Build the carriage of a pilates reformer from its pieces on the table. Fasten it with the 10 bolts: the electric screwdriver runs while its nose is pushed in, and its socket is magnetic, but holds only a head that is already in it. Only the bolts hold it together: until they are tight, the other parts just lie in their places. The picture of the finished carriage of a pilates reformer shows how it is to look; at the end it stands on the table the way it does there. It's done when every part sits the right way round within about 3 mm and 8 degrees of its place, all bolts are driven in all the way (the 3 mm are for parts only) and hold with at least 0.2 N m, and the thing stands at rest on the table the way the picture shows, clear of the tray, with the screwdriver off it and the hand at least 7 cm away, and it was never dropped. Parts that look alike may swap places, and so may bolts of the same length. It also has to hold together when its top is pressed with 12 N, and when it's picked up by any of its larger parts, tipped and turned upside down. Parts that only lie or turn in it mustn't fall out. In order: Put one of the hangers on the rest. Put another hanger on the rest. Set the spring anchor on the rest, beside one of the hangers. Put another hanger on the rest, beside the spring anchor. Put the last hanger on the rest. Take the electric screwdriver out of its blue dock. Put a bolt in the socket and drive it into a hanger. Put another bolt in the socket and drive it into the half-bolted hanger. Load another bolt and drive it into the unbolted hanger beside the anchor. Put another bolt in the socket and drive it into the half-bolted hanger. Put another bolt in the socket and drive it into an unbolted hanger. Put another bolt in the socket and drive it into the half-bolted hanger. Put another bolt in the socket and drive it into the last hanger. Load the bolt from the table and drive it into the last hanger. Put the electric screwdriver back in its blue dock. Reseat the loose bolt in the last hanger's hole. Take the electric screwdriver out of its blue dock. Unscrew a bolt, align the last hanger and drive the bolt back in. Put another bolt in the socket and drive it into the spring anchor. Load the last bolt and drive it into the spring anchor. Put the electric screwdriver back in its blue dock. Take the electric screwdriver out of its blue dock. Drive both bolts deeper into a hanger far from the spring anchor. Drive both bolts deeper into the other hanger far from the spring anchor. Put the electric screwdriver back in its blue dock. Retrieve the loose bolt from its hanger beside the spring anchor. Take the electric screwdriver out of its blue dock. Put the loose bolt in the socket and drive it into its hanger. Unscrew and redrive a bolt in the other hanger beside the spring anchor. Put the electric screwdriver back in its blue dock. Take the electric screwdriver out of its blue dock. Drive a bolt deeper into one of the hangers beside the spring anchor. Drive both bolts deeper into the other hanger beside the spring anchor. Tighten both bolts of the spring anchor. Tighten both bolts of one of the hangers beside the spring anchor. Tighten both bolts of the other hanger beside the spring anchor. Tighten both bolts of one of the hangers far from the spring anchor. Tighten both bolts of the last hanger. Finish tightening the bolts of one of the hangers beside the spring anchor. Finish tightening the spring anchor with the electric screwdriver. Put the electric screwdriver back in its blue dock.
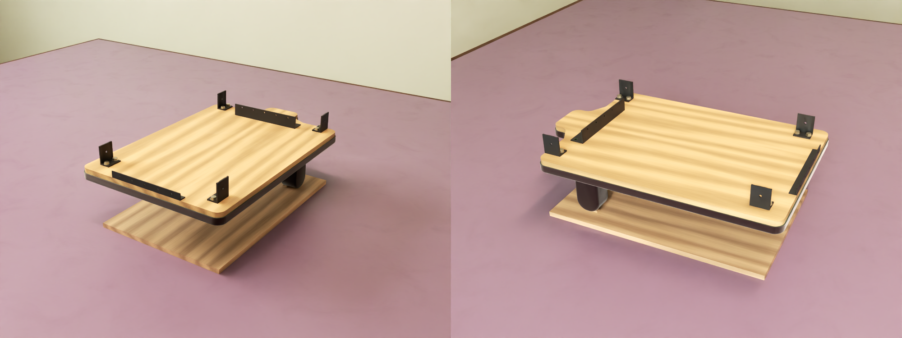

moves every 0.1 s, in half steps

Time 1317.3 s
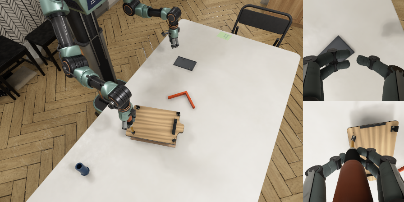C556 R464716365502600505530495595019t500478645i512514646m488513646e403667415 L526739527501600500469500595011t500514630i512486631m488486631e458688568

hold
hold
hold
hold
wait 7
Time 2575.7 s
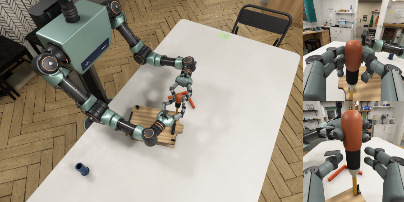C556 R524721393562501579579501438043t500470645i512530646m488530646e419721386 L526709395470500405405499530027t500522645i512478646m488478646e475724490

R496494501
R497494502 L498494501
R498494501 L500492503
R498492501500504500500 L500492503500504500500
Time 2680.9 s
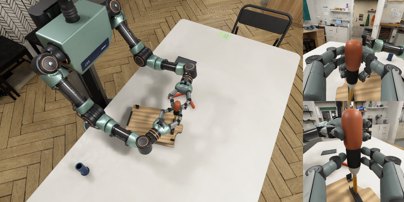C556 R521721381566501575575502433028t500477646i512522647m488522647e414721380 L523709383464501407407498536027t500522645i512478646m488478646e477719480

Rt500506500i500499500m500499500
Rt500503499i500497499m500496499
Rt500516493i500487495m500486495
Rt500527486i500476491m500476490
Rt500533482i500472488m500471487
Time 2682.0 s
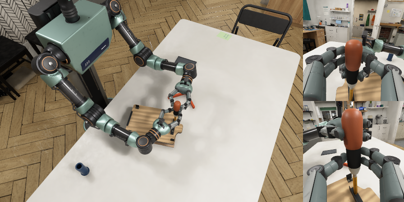C556 R521721381566501575575502434023t500481645i512520646m488520647e414721380 L523709383464501407407497536027t500522645i512478646m488478646e477719480

hold
hold
hold
hold
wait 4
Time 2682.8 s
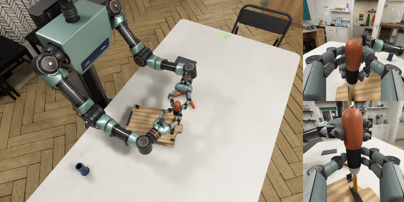C556 R521721381566501575575502434023t500481645i512520646m488520647e414721380 L523709383465501407407497535027t500522645i512478646m488478646e477719480

hold
hold
hold
hold
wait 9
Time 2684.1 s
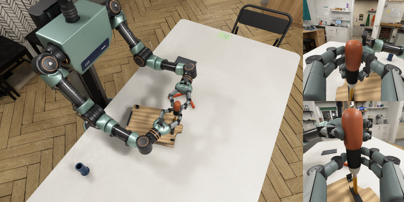C556 R521721381566501575575502434023t500481645i512520646m488520647e414721380 L523709383465501407407497535027t500522645i512478646m488478646e477719480

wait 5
Rt500531483
hold
hold
hold
Rm500471487
hold
hold
hold
hold
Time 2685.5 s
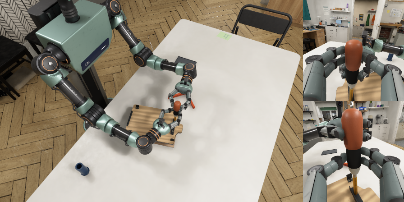C556 R521721381566501575575502434023t500481645i512520646m488520647e414721380 L523709383465501407407497535027t500522645i512478646m488478646e477719480

hold
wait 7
R498500501 L498502501
R498504501 L498506501
R498506501 L498510501
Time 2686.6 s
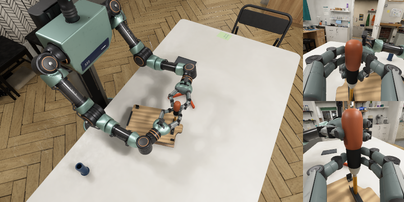C556 R521722381566501575575502434023t500481645i512520646m488520647e415721380 L523710383465501407407498535027t500522645i512478646m488478646e477719480

R498508501 L498512501
R498508501 L498512501
hold
Rt500530484i500472487
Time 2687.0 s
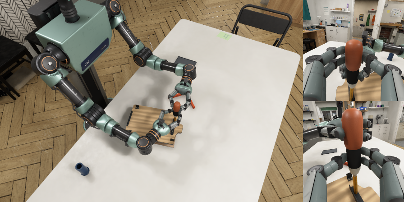C556 R520723381566501575575502434022t500481644i512521647m488520647e415721380 L523711383465501406406498535027t500523645i512478646m488478645e476719480

hold
hold
Ri500472488
hold
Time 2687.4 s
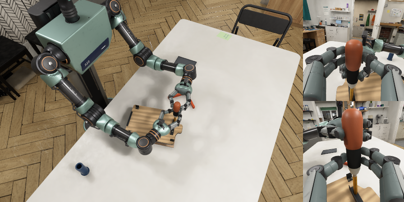C556 R520723381566501575575502434022t500481644i512520646m488520647e415721380 L523711383465501406406498535027t500523645i512478646m488478645e477719480

L498500501
R500492500 L497496502
R500490500 L497492502
R500488500 L498490501
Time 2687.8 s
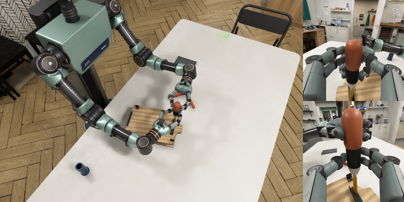C556 R521723381566501575575502434022t500481645i512520646m488520647e415721380 L523710383465501406406497535027t500522645i512478646m488478646e476719480

L497492500
R498490501 L496492501500500500500
hold
hold
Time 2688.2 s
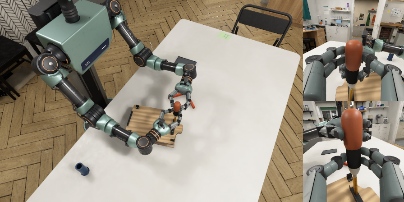C556 R521722381566501575575502434022t500481645i512520646m488520647e414721380 L523710383465502406406497535027t500522645i512478646m488478646e476719480

hold
hold
hold
Rt500525488i500478491m500476490
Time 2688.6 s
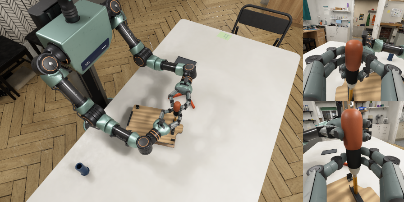C556 R521722381566501575575502434023t500481645i512520646m488520647e414721380 L523710383465502406406497535027t500522645i512478646m488478646e476719480

R498496501500494500500t500510496i500491497m500491497 L497496502500494500500
R498494501500488500500t500499500i500501500m500501500 L495496504500488500500
R498494501500490500500t500498500i500502500m500502500 L495496504
Rt500498500i500503500m500503500
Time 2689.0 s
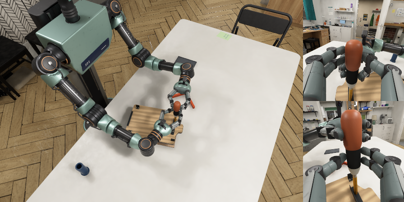C556 R521721381562501579579502438028t500478645i512522647m488522647e417719378 L522709383470502405405497530027t500522645i512478646m488478646e473721481

R497494502500498500500t500497500i500504500m500504500 L498494501
Rt500492500i500508500m500508500
L498492501
R496498501
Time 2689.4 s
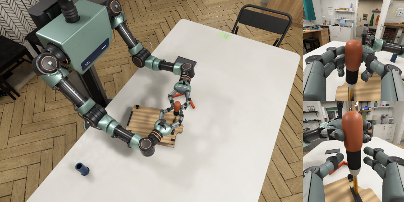C556 R521721381561501579579502439042t500470645i512529647m488529647e418718378 L523709383470502405405497530027t500522645i512478646m488478646e474721481

R496494501 L497490502
R497494502 L497490502
R497494502 L498490501
R498494504 L500494503
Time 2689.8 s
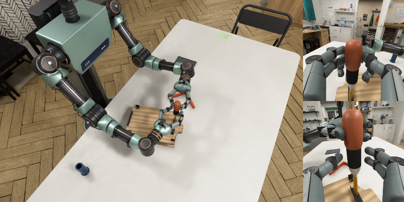C556 R520720381561501579579502439044t500469645i512530647m488530647e417718378 L523708383470502405405497530027t500522645i512478646m488478646e474721481

R498492501500504500500 L500492503500502500500
R497490502500506500500 L500492503500506500500
R497490502500508500500 L498490501500508500500
R497490502500508500500 L498490501500508500500
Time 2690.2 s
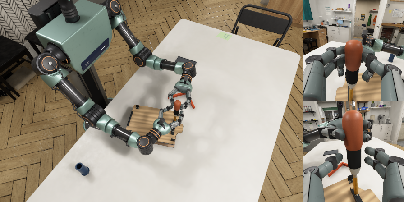C556 R521719381565501576576502435044t500469645i512530647m488530647e416720379 L523707383466502406406497534027t500522645i512478646m488478646e476720480

R497494502500506500500
hold
hold
hold
hold
L498496501
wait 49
R498498501
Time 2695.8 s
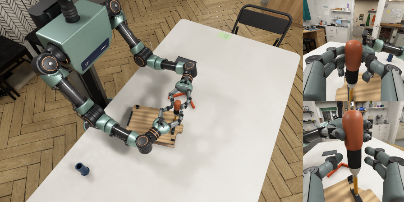C556 R520719381566501575575502434044t500469645i512530647m488530647e414721380 L523707383465502406406497535027t500522645i512478646m488478646e477719480

R496498495 L496496495
R496498488 L495496486
R493498478 L493496478
R493498470 L491496472
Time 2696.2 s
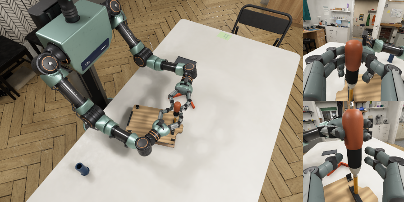C556 R520719378566501575575502434044t500469645i512530647m488530647e414720378 L522707380465502406406497535027t500522645i512478646m488478646e477718478

R492498469 L490498470
R491498472 L490498470
R491500472 L491498472
R491498472 L493496473
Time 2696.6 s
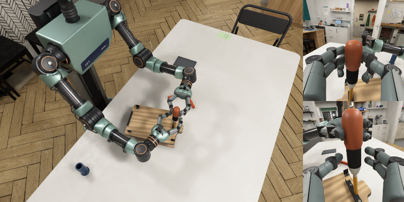C556 R519719371566501575575502434044t500469645i512530647m488530647e415718373 L521707373465502407407497535027t500522645i512478646m488478646e476715474

R492498476 L493498478
R493498480 L491498482
R496498491 L493500490
R496500498 L496500498
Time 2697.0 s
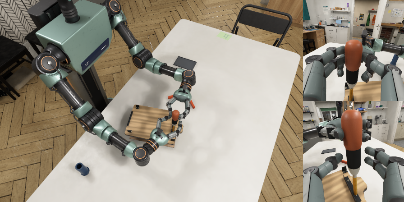C556 R518719367566501575575502434044t500469645i512530647m488530647e415716371 L520707369465502406406497535027t500522645i512478646m488478646e476714471

R498502504 L498502501
R498502504 L498502504
R498504504 L497504502
R497504502t500504501i500495500m500494500 L497502502
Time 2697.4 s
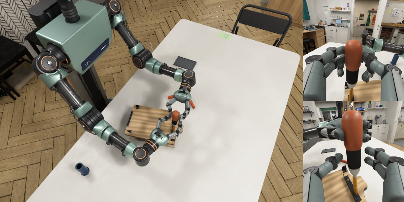C556 R518720368566501575575502434044t500469645i512530647m488530647e415716371 L520709369465502406406497535027t500522645i512478646m488478646e476714471

R497504502 L498502501
Rt500504501i500495500m500494500 L500500503
Rt500505500i500495500m500494500
R500498503t500506500i500495500m500494500 L498500504
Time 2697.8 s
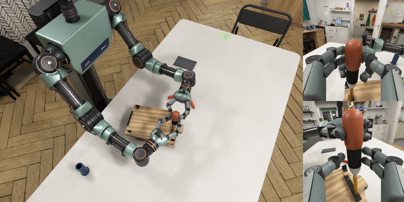C556 R518721368566501575575502434032t500475646i512524647m488523647e415716371 L520709369465502406406497535027t500522645i512478646m488478646e476714471

Rt500506500i500495500m500494500
Rt500506500i500495500m500500499
Rt500502499i500499500m500498499
Rt500514494i500489496m500487495
Rt500526487i500479492m500477491
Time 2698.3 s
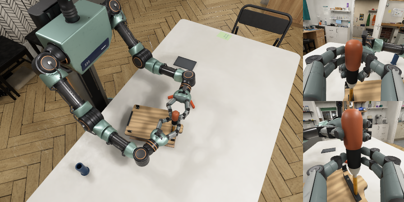C556 R518721368566501575575502434024t500480645i512521646m488521646e415716371 L520709369465502406406497535027t500522645i512478646m488478646e476714471

Rt500533482i500473488m500471488
hold
hold
L500500503
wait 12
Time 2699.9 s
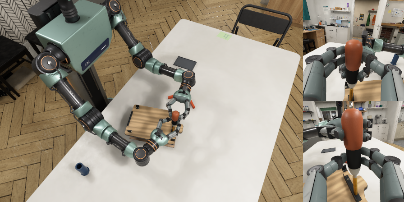C556 R518721368566501575575502434023t500481645i512520646m488520646e415716371 L520709369465501406406497535027t500522645i512478646m488478646e476714471

hold
hold
hold
hold
hold
hold
hold
Rt500531483
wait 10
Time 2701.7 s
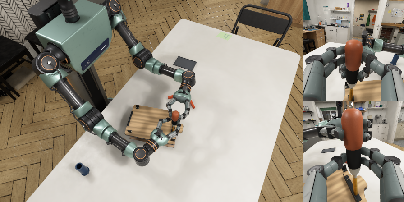C556 R518721368566501575575502434023t500481645i512520646m488520646e415716371 L520709369465501406406497535027t500522645i512478646m488478646e476714471

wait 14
Rm500473489
hold
R498500501i500473488 L500502503
R498504501 L500506503
R498508501 L498510504
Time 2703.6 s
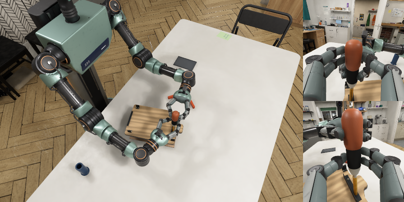C556 R518721368566501575575502434023t500481645i512520646m488520646e415716371 L520709369465501406406497535027t500522645i512478646m488478646e476714471

R498510501 L500514503
R498510501 L500512503m500526489
hold
L501510502
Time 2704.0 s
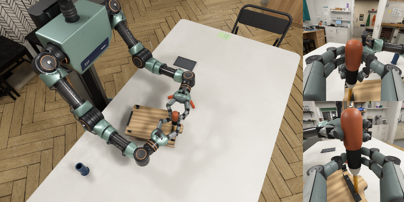C556 R518722368566501575575501434023t500481645i512520646m488520646e416715371 L520710369465501406406498535027t500522645i512478646m488478646e476714471

R497506500500500500500t500531484
Lm500525490
Rt500530484 Li500525490m500524491
L498504504
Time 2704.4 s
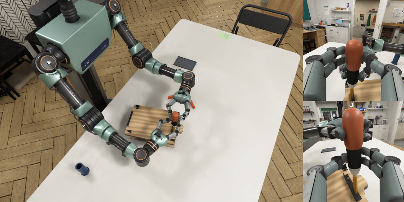C556 R518723368566500575575501434022t500481644i512521646m488521647e415715371 L520711369465501406406497535028t500523646i512479646m488479645e476714471

R500498500m500472487 L498502504
R499494498t500530485 L500496503
R499492498i500472487 L498494501
R499492498 L497494502
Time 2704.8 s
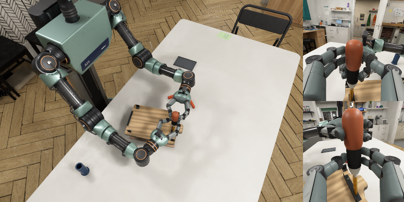C556 R518722368566501575575501434023t500481645i512521646m488520646e415716371 L520710369465502406406497535028t500523645i512478646m488478645e476714471

Rm500473488 L498494504i500526490
Rt500531484i500473488 L498496504
hold
Lm500525490
